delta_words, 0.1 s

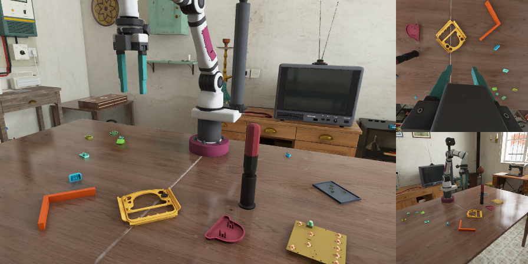R -171 107 714, 1 100 1, -92 0 39, 49. Camera 416, 1 30 95, 100 -2 0

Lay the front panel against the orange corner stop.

R right 8 down 28 near 20 cw 5 close 29
